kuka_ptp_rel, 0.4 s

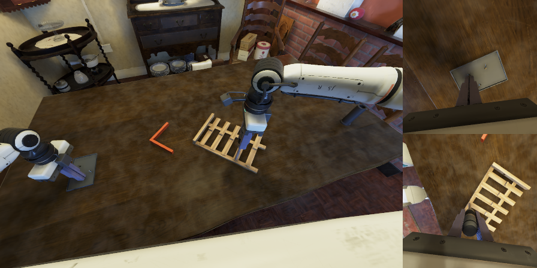R joints 85 46 -94 109 -95 84 -14, 431 -195 155, 0 0 -100, 97 -23 0, 29. L joints 28 58 -38 85 63 -82 -82, 437 443 15, 0 0 -100, 99 -10 0, 2. Torso joints 403. Base. Head -7 53. Camera 144 -10 604, 60 -8 -80, -13 -99 0

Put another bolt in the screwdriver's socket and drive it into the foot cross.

R: PTP_REL {A1 -1.05, A2 -0.24, A3 -0.47, A4 -0.53, A5 -1.01, A6 -0.97, A7 -0.15}
R: GRIP(0.0)
L: PTP_REL {A1 -0.20, A2 4.52, A3 2.32, A4 8.91, A5 1.95, A6 -1.73, A7 2.11}
L: GRIP(0.0)
